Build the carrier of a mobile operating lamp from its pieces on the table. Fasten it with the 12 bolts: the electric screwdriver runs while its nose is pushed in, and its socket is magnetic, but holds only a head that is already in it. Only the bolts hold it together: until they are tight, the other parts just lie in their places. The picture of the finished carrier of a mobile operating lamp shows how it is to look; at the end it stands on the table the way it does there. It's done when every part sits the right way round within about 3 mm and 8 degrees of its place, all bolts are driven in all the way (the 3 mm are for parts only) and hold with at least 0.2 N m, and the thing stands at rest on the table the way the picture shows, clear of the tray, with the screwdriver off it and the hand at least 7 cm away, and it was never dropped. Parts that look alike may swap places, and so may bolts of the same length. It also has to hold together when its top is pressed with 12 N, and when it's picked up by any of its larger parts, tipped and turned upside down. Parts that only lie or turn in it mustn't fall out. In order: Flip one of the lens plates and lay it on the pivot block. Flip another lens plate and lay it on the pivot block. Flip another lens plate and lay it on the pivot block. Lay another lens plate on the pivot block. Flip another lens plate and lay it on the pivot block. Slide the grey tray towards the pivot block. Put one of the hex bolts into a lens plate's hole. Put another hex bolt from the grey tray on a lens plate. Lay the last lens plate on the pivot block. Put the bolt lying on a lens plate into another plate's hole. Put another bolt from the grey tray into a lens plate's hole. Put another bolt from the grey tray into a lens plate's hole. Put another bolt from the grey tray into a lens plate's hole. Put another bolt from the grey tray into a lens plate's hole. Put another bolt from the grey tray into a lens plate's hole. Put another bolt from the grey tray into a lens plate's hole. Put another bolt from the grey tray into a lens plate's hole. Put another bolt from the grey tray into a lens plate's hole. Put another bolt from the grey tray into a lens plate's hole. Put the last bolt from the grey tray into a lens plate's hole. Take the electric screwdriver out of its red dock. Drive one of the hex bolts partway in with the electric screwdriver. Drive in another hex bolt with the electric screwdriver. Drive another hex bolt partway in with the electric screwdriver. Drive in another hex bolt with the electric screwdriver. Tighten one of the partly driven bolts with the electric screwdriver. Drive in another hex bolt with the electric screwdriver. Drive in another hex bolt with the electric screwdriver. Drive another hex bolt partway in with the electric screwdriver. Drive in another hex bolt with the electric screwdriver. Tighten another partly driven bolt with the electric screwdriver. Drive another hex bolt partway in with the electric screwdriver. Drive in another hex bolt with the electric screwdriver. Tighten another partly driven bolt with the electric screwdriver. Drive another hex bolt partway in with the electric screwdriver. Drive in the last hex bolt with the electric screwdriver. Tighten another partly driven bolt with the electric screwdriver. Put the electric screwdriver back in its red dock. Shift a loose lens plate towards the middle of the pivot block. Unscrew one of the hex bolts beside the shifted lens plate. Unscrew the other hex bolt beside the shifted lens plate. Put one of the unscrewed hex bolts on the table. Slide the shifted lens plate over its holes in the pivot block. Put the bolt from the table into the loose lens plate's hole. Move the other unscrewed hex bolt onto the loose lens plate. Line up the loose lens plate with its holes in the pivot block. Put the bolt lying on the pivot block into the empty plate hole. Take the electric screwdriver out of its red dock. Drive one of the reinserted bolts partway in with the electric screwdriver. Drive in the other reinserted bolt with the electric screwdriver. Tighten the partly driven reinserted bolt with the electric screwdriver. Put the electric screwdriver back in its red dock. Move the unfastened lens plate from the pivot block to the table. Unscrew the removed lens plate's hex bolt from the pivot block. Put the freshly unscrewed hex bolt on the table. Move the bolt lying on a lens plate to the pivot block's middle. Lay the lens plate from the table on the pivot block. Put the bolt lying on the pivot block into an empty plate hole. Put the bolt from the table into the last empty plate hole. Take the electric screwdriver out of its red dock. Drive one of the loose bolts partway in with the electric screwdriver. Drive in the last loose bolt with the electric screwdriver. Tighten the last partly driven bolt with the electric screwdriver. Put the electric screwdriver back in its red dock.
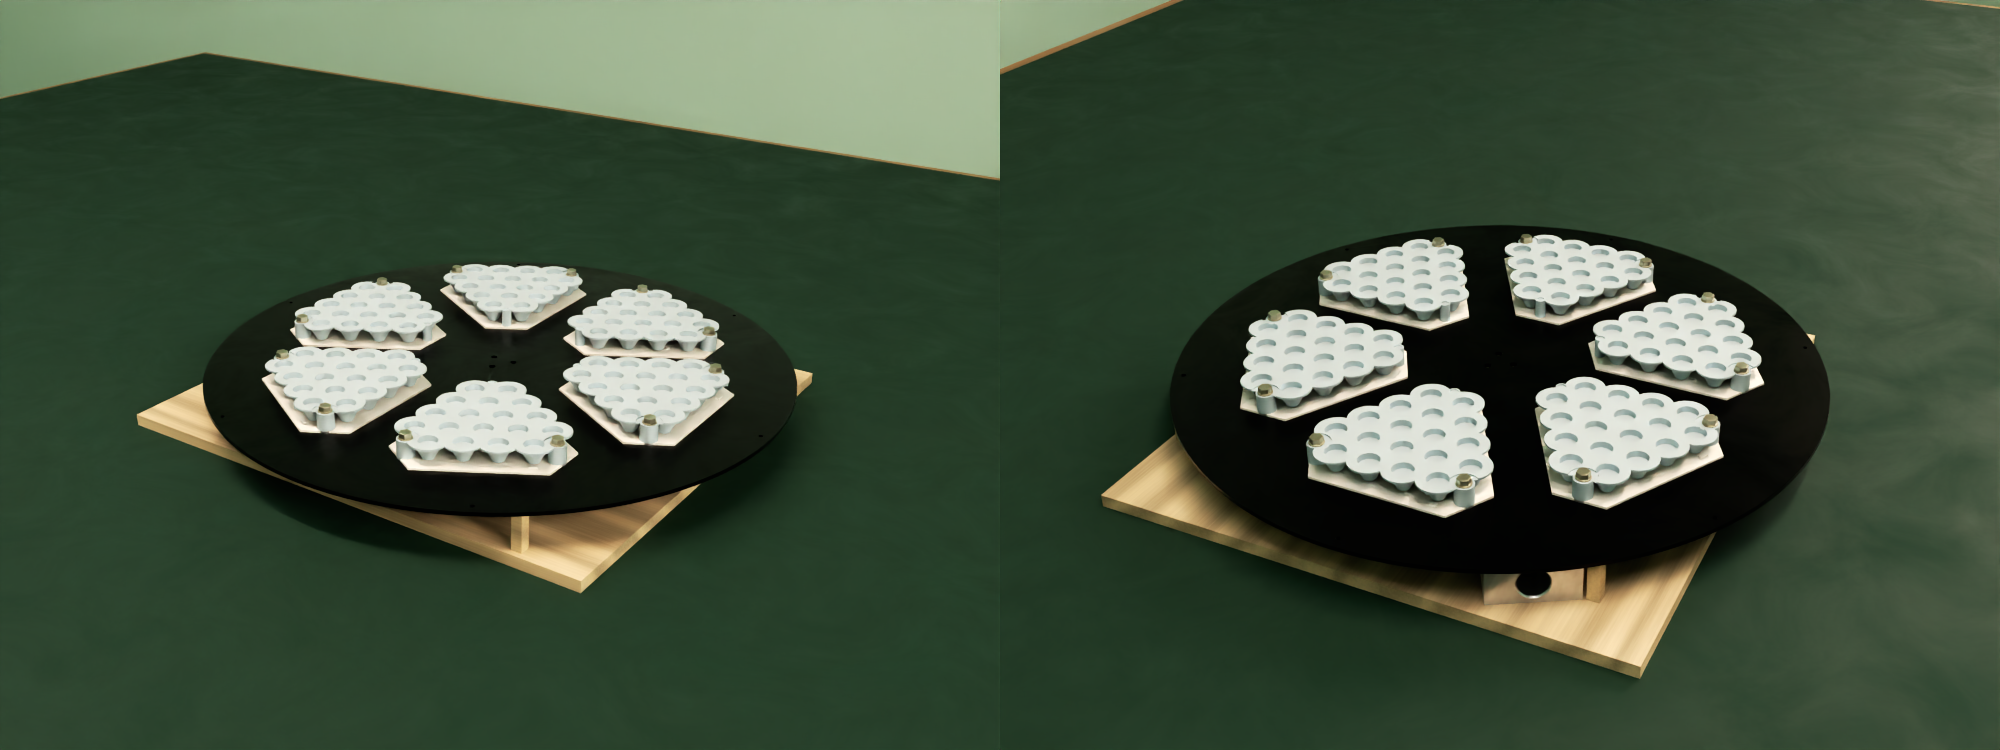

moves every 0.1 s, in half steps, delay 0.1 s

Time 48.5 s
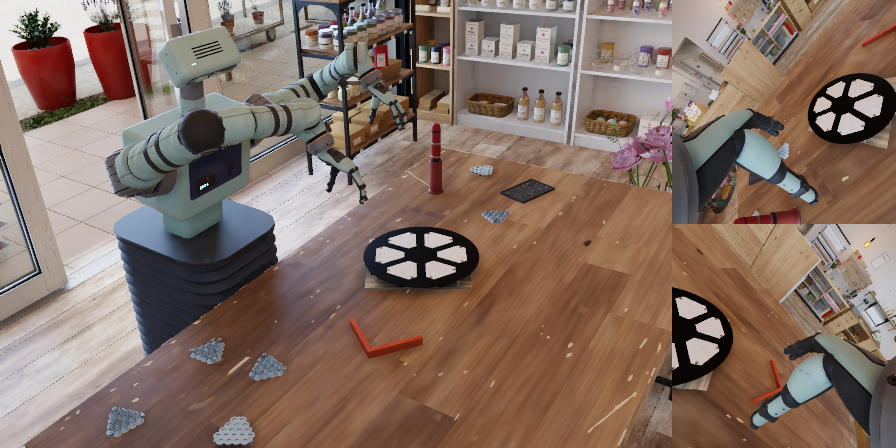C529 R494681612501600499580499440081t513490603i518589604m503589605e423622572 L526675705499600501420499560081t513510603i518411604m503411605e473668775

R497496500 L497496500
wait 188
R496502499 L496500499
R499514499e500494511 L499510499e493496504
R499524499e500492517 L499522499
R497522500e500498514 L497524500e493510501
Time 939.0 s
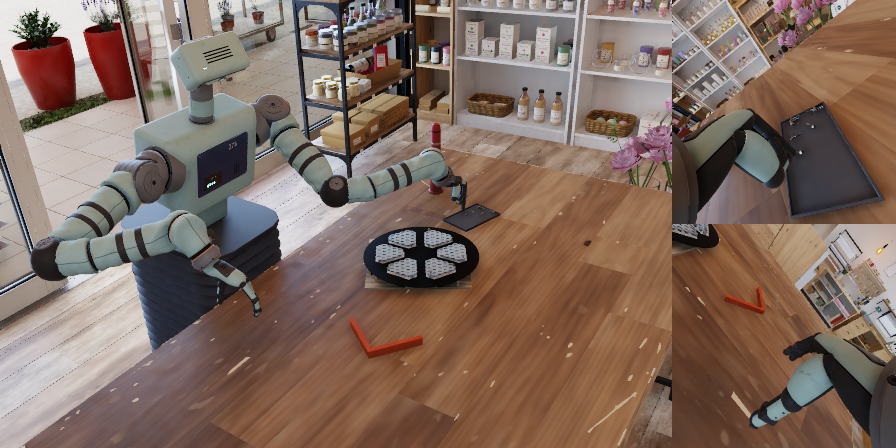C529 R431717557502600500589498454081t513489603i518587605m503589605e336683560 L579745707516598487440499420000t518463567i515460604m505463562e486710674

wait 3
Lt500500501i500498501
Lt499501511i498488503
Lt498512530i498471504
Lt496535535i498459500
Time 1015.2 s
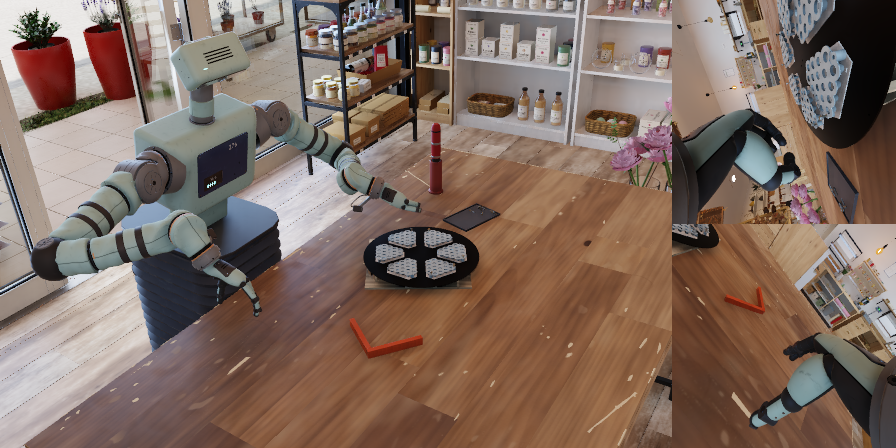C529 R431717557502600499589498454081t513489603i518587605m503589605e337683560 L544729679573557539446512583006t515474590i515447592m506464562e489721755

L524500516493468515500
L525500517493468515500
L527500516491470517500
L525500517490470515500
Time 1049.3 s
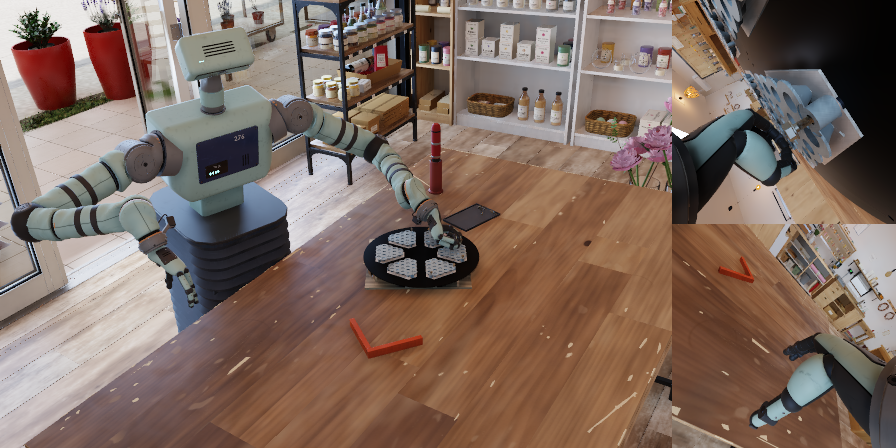C529 R397717572502600499571498429081t513489603i518587605m503589605e308683605 L569743648590541482525487596000t515466590i516455591m506463557e518712750

hold
hold
hold
hold
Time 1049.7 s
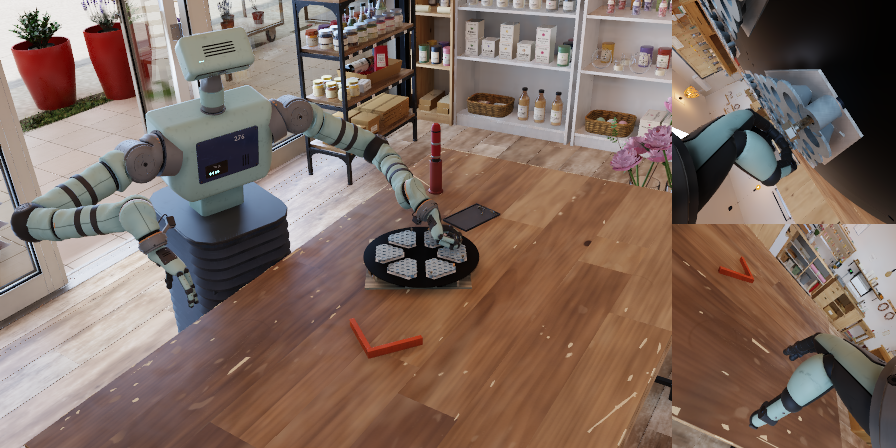C529 R397717572502600499571498429081t513489603i518587605m503589605e308683605 L569743648590541482525487596000t515466590i516455591m506463557e518712750

hold
hold
hold
hold
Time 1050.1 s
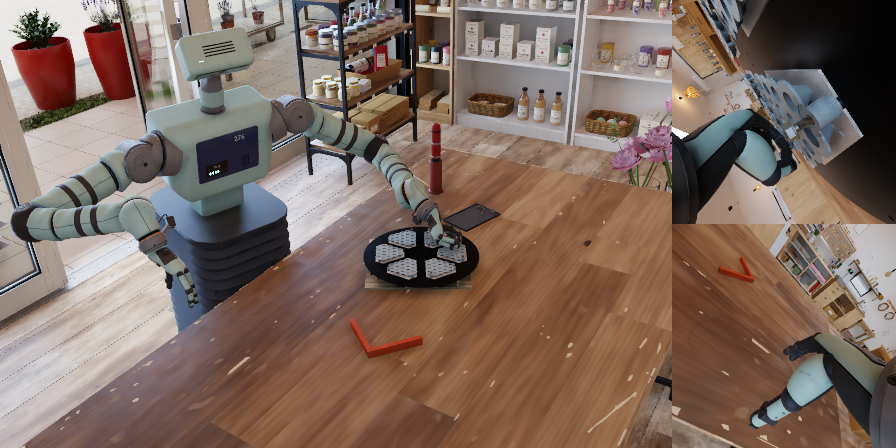C529 R397717572502600499571498429081t513489603i518587605m503589605e308683605 L569743648590541482525487596000t515466590i516455591m506463557e518712750

hold
hold
hold
hold
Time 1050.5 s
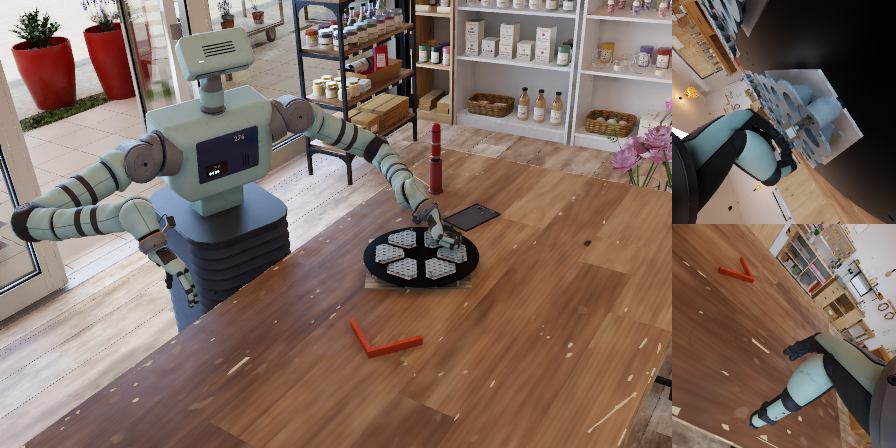C529 R397717572502600499571498429081t513489603i518587605m503589605e308683605 L569743648590541482525487596000t515466590i516455591m506463557e518712750

hold
hold
hold
hold
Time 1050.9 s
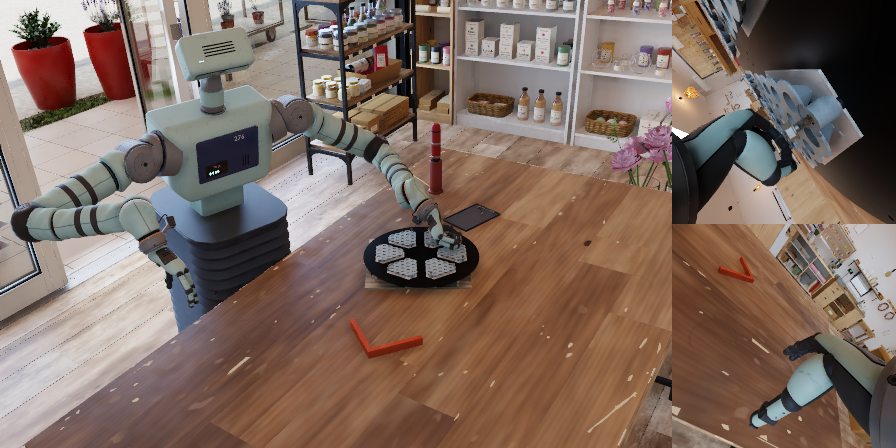C529 R397717572502600499571498429081t513489603i518587605m503589605e308683605 L569743648590541482525487596000t515466590i516455591m506463557e518712750

hold
hold
hold
hold
hold
